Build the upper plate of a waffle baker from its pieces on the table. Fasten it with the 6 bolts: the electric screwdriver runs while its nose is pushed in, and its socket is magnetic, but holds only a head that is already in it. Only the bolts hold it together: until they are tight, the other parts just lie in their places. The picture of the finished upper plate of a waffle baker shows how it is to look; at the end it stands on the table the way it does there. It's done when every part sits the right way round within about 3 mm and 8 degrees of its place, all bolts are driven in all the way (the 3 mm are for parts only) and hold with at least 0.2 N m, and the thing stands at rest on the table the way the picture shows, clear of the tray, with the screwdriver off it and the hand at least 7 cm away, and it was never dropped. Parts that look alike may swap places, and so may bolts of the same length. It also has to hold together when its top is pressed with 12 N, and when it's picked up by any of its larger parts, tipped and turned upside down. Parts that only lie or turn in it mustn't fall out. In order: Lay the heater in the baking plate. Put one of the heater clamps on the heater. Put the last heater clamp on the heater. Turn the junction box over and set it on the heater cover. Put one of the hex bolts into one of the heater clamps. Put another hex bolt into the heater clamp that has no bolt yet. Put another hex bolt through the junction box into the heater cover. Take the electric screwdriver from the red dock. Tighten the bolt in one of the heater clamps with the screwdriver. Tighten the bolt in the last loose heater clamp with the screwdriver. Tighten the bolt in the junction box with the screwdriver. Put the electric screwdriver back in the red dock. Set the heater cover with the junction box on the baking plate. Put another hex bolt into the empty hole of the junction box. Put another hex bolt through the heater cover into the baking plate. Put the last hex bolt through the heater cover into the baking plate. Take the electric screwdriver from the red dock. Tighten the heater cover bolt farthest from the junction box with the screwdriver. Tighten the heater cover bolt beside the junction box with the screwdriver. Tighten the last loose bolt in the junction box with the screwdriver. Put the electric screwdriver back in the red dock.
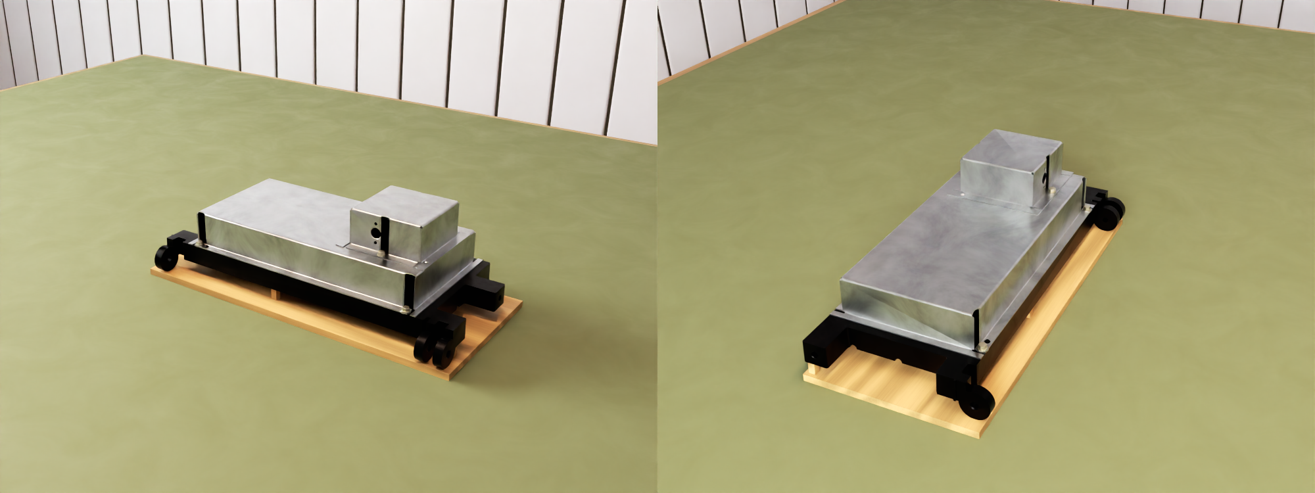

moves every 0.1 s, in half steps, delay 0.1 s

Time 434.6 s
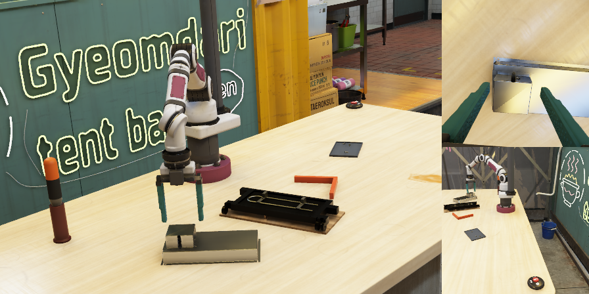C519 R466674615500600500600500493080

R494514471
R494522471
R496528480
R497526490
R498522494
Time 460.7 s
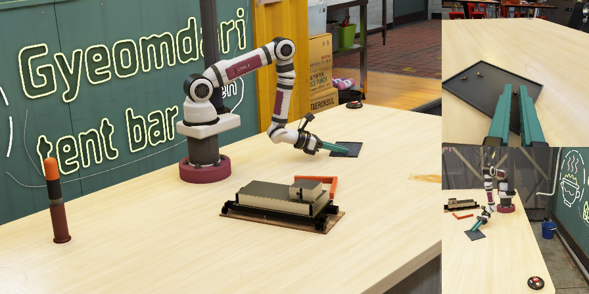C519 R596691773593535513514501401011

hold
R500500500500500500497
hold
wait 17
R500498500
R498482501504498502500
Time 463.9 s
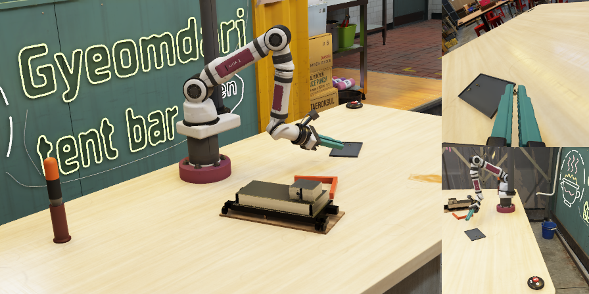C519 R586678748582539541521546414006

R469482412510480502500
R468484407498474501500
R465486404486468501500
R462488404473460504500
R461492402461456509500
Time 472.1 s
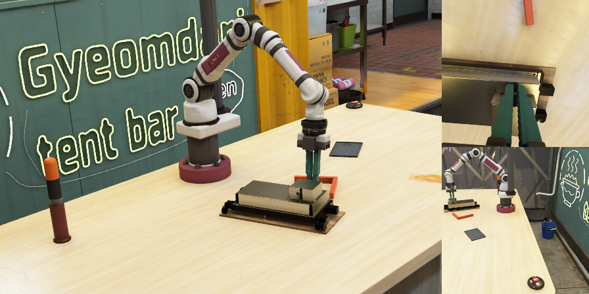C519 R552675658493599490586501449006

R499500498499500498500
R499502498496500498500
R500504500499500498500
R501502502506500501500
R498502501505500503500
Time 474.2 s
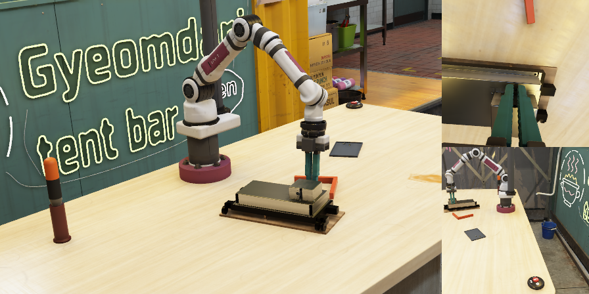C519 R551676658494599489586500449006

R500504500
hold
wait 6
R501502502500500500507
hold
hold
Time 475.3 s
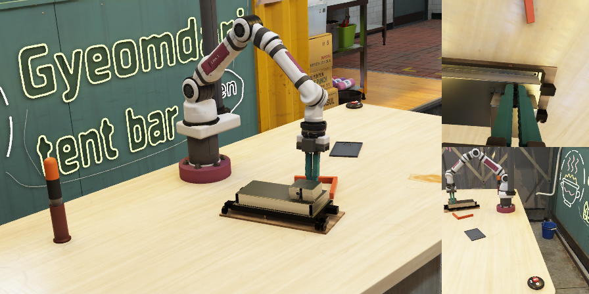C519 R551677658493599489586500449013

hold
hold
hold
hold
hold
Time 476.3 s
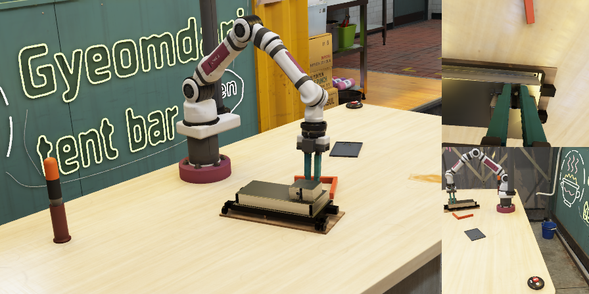C519 R551677658494599489586500449013

hold
hold
hold
hold
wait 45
R500486503
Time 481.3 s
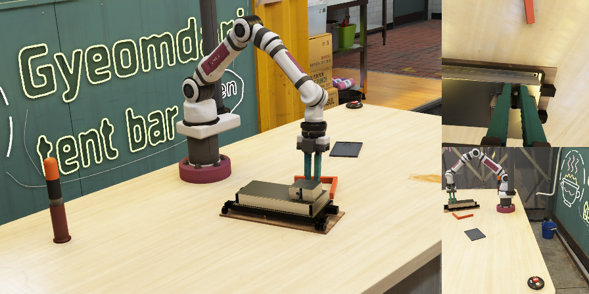C519 R551677658494599489586500449013

R502466509
R509454524502494499500
R516450544503488500500
R523466569504482502500
R528492588504480502500
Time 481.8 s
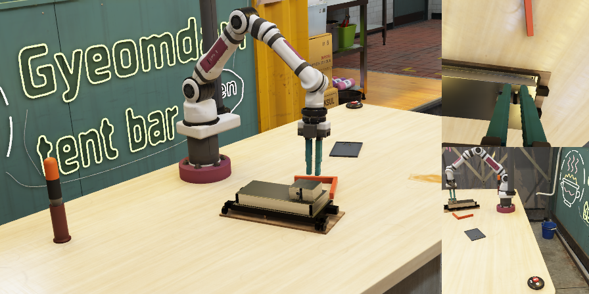C519 R555667666495599489590500456013

R533512600504480502500
R534516604506480501503
R535516606506480501500
R535516606506480501500
R534516604506480501496
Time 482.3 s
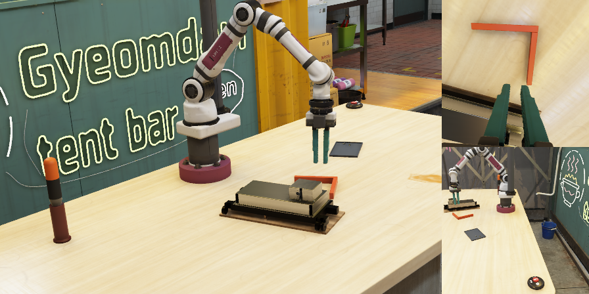C519 R564670693495599491596502473016

R534514601507480499500
R536514603507480499500
R535516606506480501507
R534516607504480499500
R532514605504480499500
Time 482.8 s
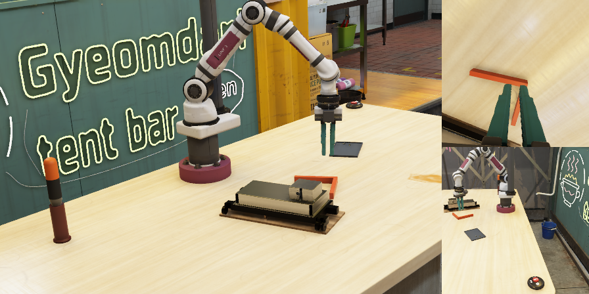C519 R573673719496600493599503490012

R532514605507480499500
R532514608507480499500
R533514610506480498500
R532514608506480498500
R532516605507480499500
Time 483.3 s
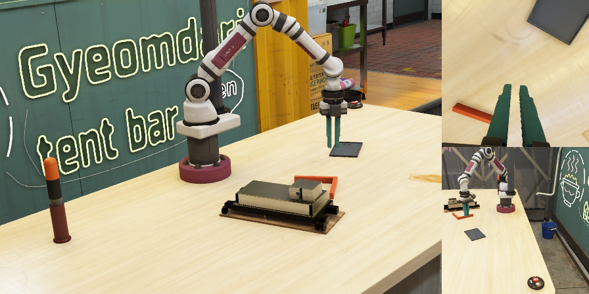C519 R582677747498600495600503509012

R531516604504480499500
R534516604504480499500
R537516607506480498500
R537516607506480498500
R534518607506480498500
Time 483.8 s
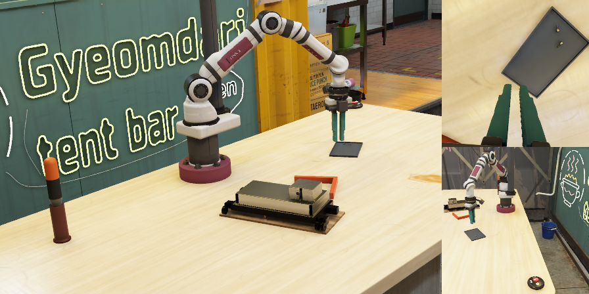C519 R591681774498600497596502526012

R533518603506480498500
R533516600505480496500
R526520579503484497500
R516526551
R509526526504496499500
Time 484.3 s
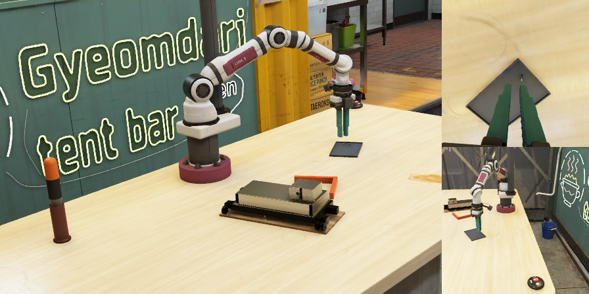C519 R598686795499600499592501539012

R506522511
R504516502
R501510502
R500506500
R500502500
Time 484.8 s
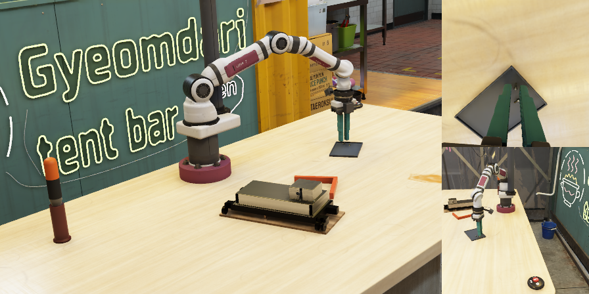C519 R598689796499600500591500540012

hold
hold
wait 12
R502504499
R503510495
R503512495
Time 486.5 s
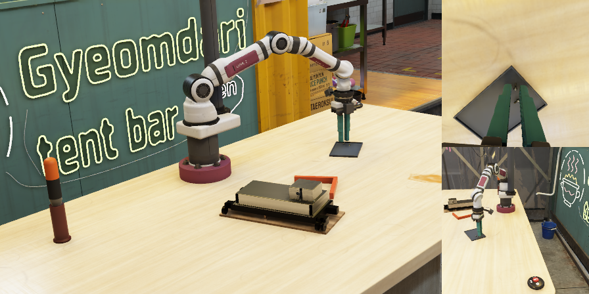C519 R599690796500600500591500540012

R502510496
R500508497
R499506498
R500506500
hold
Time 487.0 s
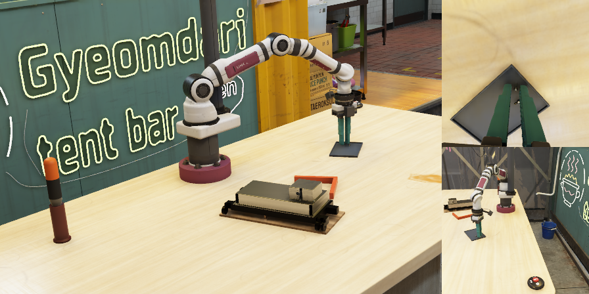C519 R599692795500600500592500540012

R500502500
R500500500500500500496
hold
hold
hold
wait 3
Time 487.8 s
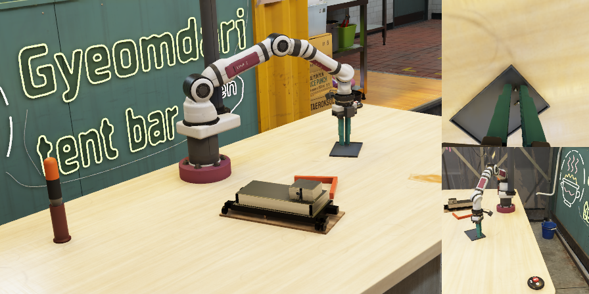C519 R599693795499600500592500540007

R500500500500500500497
hold
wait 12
R500498500500504500500
R500492500500516500500
R499486498500532500500
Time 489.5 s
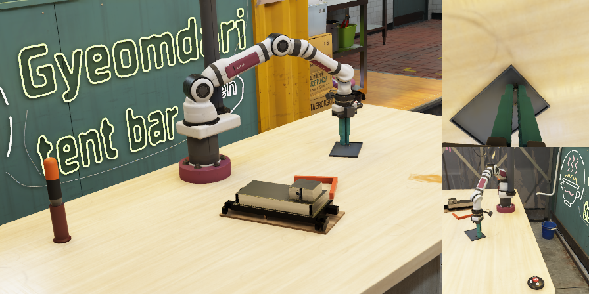C519 R599692795499600500592500538006

R492488496500550500500
R488494495500560500500
R488500495500552500500
R491504495498536501500
R493506498498520501500
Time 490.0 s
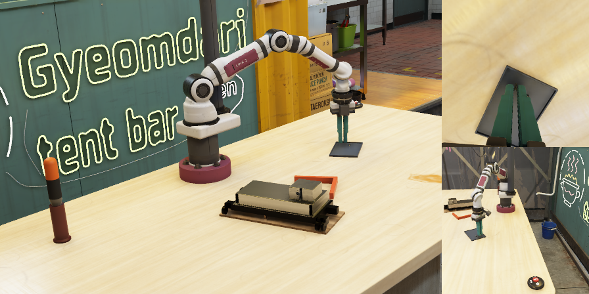C519 R596691794500600500600500496006

R494508499500508500500
R497508500
R500504500500500500500
hold
R500500500500500500507
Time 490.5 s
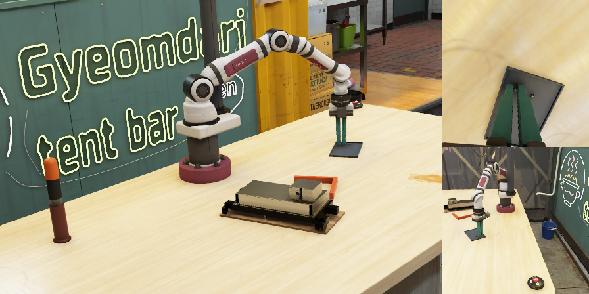C519 R596692794500600500599500490006

hold
hold
hold
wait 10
R501496502504500499500
R501488504514500499500
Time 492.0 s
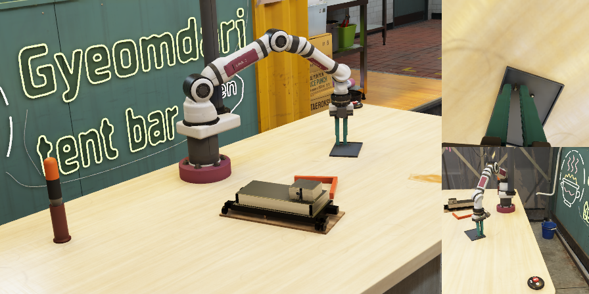C519 R596692794500600500600500490013

R499484506529500497500
R498486507542500497500
R499486508550500498500
R501488507553500495500
R501488504556500495500
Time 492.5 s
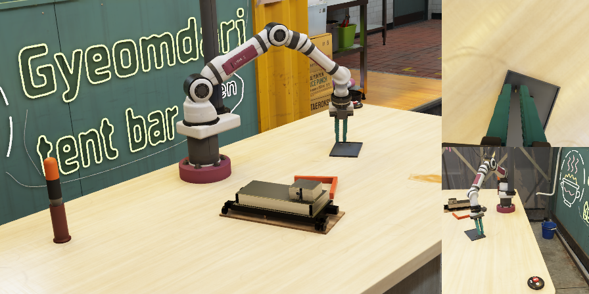C519 R595689796503595532600501490013

R501488504559500496500
R500488503564500496500
R502488499569500495500
R503488497567500494503
R503490497562500493500
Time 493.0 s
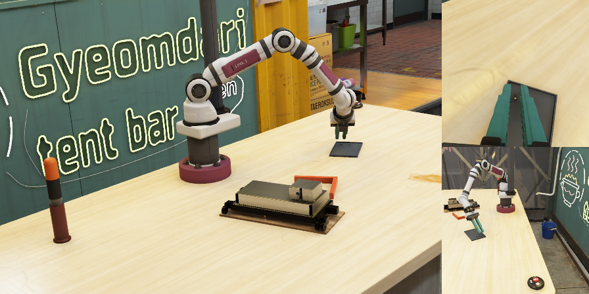C519 R596686797507564577600501490013

R499496496549500496495
R498502494533500496500
R499510496519500498500
R500516497
R500516500
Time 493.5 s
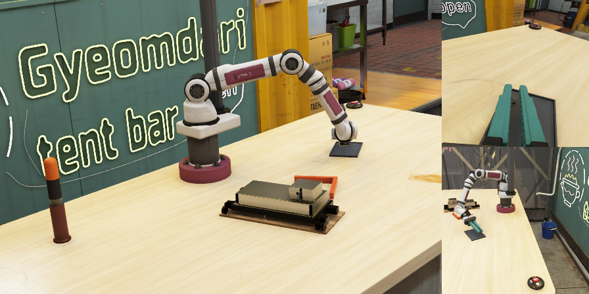C519 R596686795509536593600500490011

R498514501
R498510501
R500508500
R500506500
R500504500
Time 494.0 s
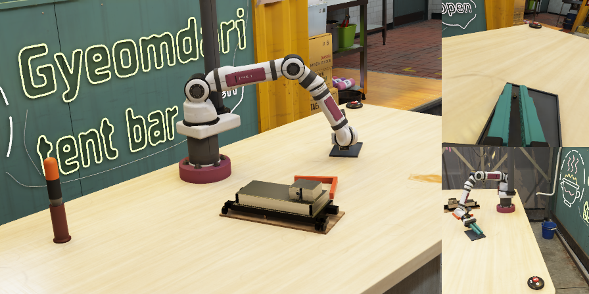C519 R596689796509536593600500490011

hold
hold
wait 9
R500502500501502502500
R500506500
R499508498500502500500
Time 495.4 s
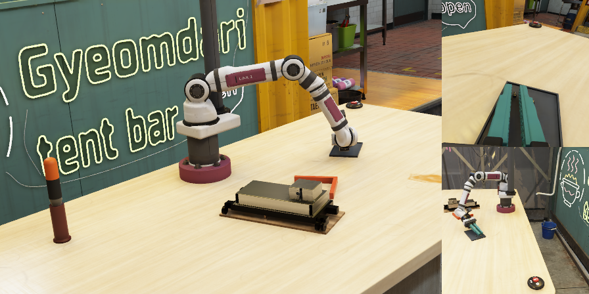C519 R596690796509535593599501490011

hold
R500502500
R500502500
R500502500
hold
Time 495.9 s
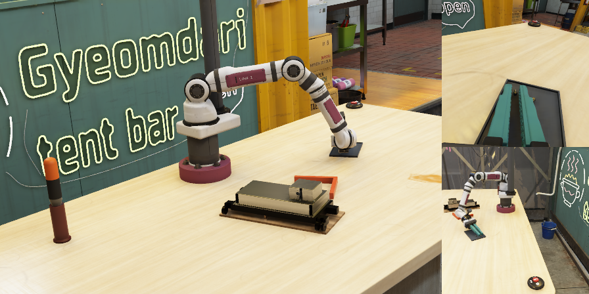C519 R595691795510536593599501489011

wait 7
R500500500500500500497
hold
hold
R500500500500500500497
hold
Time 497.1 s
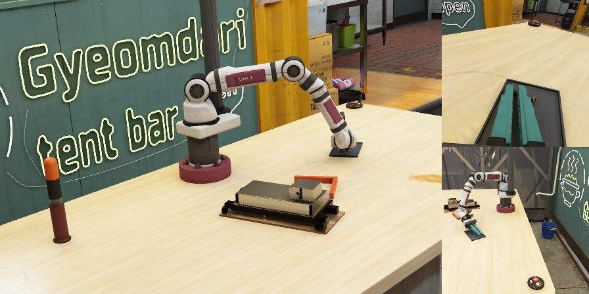C519 R596691795510536593599501489006

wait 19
R500496500
R500480500496498495500
R499462493493496488500
R490448472487490475500
R480442447481484464500
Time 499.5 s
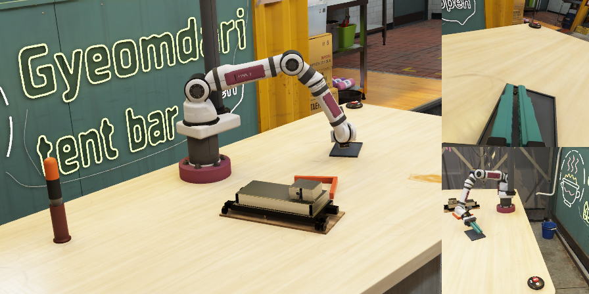C519 R595684793511540591599491492006

R470456423477480459500
R465474410477476462500
R461484402477474462500
R460486401477474462500
R459486399475472461500
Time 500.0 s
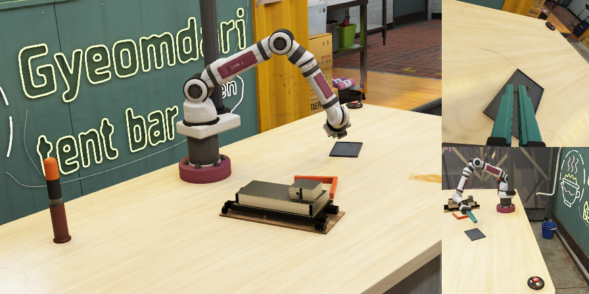C519 R586676770511554583589457516006

R460486401475470463500
R461488400475470466500
R463490398475470466500
R462490397475468466500
R460488398475466469500
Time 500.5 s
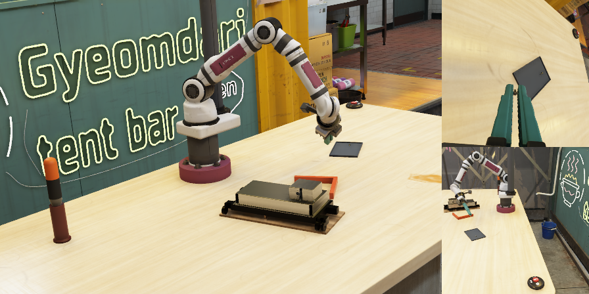C519 R575672744511568573563439548006

R457490401476464471500
R453490402476464471500
R447492401474464472500
R444492401473462473500
R442494405474460475500
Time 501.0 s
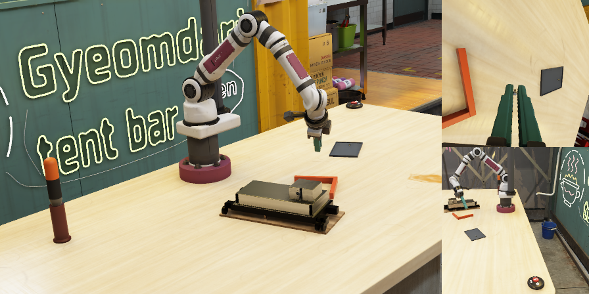C519 R563669719511579560527440575006

R439496407475460476500
R435496408475460479500
R431496409475460479500
R426502413475458479500
R423506419475456482500
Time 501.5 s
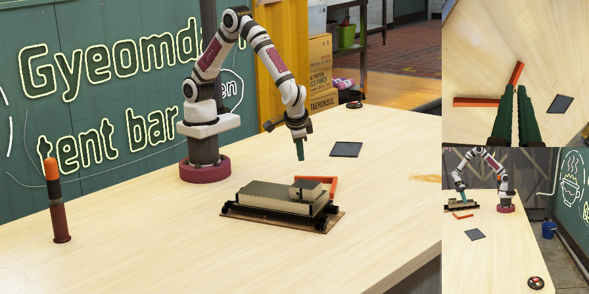C519 R545668696510588545485456589006

R420506421474456485500
R418504425476456486500
R415502428474456488500
R414502431475456489500
R414504433475454489500
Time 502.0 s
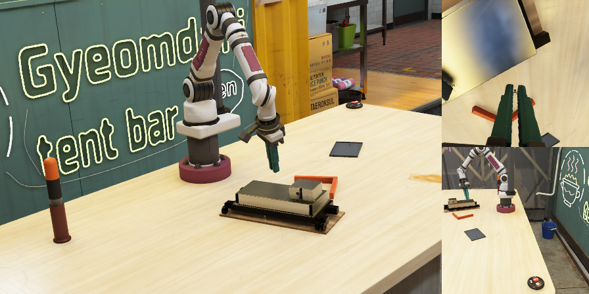C519 R524669677509595529447480582006

R413506432475454492500
R413506429475454495500
R416506429476454496500
R432514442480460498500
R447524458484470500500
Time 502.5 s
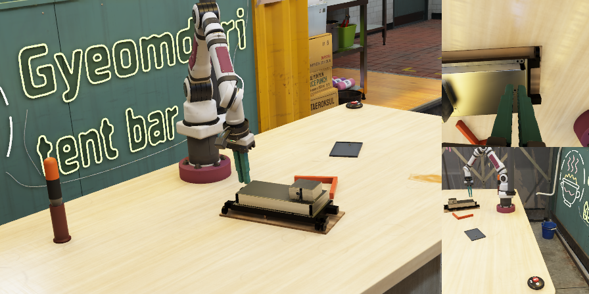C519 R503671661508599514418498557006

R466532474490484500500
R480536488
R493532498
R500526500
R503518500
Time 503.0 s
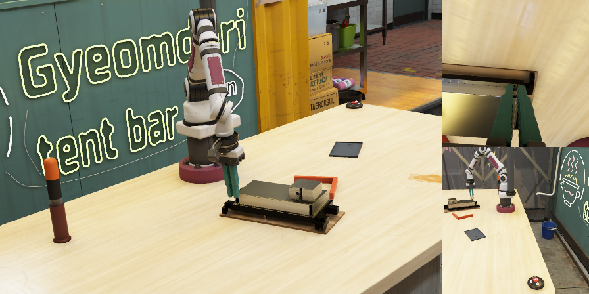C519 R498679658507599510414501551006

R501514502
R500510500
R500506500
R500504500
hold
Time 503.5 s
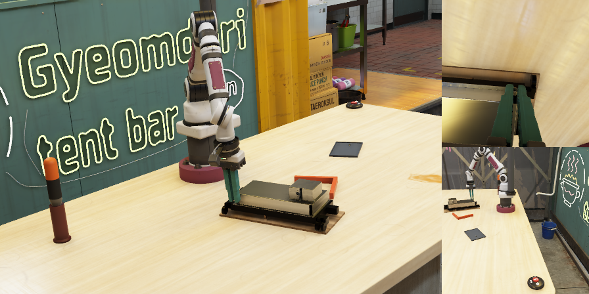C519 R498681658507599510414501551006

hold
R500500500
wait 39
R500502500
R500506500
R500508500
R500508500
hold
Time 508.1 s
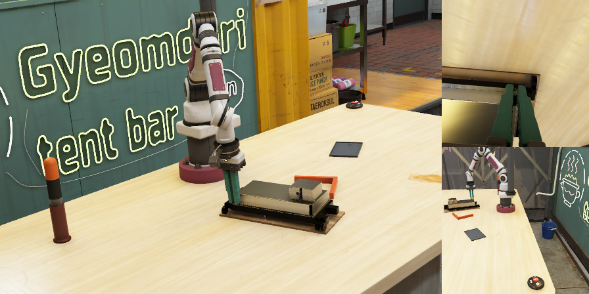C519 R498683658507599510414501551006

hold
hold
hold
hold
hold
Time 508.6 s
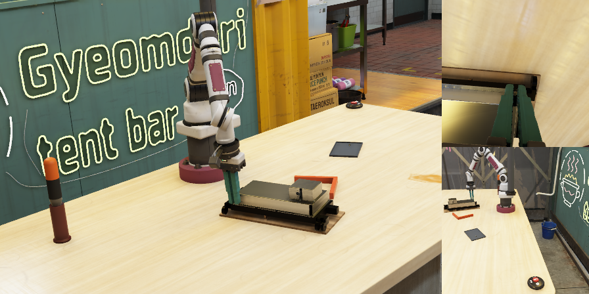C519 R498683658507599510414501551006

hold
hold
R501500502
R503498503
R503498503
